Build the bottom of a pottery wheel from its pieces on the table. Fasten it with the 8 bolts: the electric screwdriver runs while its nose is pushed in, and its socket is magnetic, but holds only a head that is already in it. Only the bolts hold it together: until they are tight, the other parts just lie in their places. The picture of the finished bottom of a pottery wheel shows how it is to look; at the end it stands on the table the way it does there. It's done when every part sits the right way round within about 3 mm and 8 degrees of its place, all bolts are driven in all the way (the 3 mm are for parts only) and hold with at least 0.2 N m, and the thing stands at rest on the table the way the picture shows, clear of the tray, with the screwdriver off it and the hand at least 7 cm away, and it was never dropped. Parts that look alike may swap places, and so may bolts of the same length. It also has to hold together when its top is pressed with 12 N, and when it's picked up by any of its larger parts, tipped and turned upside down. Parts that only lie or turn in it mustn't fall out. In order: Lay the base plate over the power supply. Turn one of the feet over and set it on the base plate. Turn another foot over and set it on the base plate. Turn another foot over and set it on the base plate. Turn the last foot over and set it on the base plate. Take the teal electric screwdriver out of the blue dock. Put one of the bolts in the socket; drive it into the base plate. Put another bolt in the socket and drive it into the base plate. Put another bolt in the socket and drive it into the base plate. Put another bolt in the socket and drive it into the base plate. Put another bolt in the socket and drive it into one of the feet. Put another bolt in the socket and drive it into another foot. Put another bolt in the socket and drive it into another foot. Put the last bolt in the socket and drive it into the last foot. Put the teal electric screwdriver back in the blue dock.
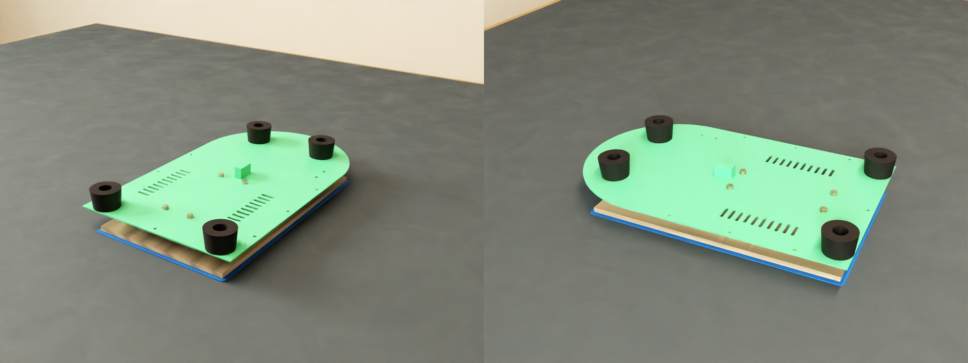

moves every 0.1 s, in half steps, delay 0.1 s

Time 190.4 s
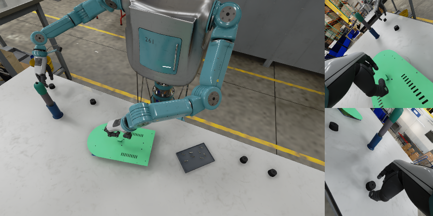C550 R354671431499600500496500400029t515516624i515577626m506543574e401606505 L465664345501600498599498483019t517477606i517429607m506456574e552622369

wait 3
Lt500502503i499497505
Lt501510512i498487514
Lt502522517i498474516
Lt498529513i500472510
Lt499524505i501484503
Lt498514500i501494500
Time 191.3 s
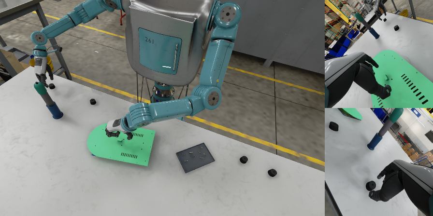C550 R354671431499600500496500400029t515516624i515577626m506543574e401606505 L465664345501600498599498483061t517503624i515399625m506456574e552622369

Lt499506499i501497499
Li500497499
hold
hold
hold
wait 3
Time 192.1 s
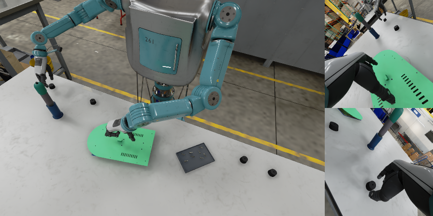C550 R354671431499600500496500400029t515516624i515577626m506543574e401606505 L465664345501600498599498483072t516512623i515395624m506456574e552622369

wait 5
R500504500 L500494500
R499512498 L500482500
R501520497 L500474500
R504524499502498499500 L500470500
R502522499 L500476500
R500514500500500500500
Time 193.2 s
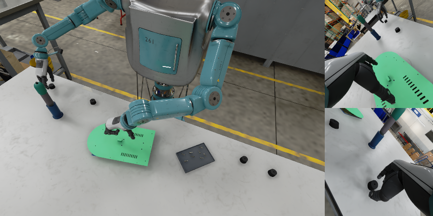C550 R355675431500600501497501400029t515516624i515577626m506543574e401608503 L465659345501600497599498483072t516512623i515395624m506456574e552621368

R500510500
L500500500
R500500500
hold
Rt500505500i500495500
hold
